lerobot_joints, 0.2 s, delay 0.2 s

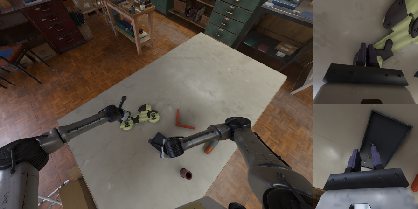R joints 40 37 -91 130 33 -78 -153, 270 -70 35, 10 24 -97, 91 -41 0, 30. L joints 70 32 -103 91 59 -44 28, 558 104 47, 31 -29 -90, -69 -73 0, 6. Torso joints 363. Base. Head -16 62. Camera 222 -17 733, 45 -13 -88, -27 -96 0
{"right_j1.pos": 40.5, "right_j2.pos": 37.4, "right_j3.pos": -91.4, "right_j4.pos": 129.8, "right_j5.pos": 32.8, "right_j6.pos": -77.9, "right_j7.pos": -152.9, "right_grip.pos": 32, "left_j1.pos": 69.6, "left_j2.pos": 32.3, "left_j3.pos": -102.8, "left_j4.pos": 90.8, "left_j5.pos": 58.5, "left_j6.pos": -43.8, "left_j7.pos": 28.2, "left_grip.pos": 6, "t1.pos": 363.3, "forward.pos": 0.0, "left.pos": 0.0, "turn_left.pos": 0.0, "pan.pos": -15.8, "tilt.pos": 62.0}

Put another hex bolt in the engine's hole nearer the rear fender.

{"right_j1.pos": 40.2, "right_j2.pos": 37.4, "right_j3.pos": -91.5, "right_j4.pos": 129.1, "right_j5.pos": 32.7, "right_j6.pos": -77.1, "right_j7.pos": -153.1, "right_grip.pos": 32, "left_j1.pos": 69.6, "left_j2.pos": 32.3, "left_j3.pos": -102.8, "left_j4.pos": 90.8, "left_j5.pos": 58.4, "left_j6.pos": -43.8, "left_j7.pos": 28.2, "left_grip.pos": 0, "t1.pos": 363.2, "forward.pos": 0.1, "left.pos": 0.1, "turn_left.pos": 0.0, "pan.pos": -15.8, "tilt.pos": 62.0}
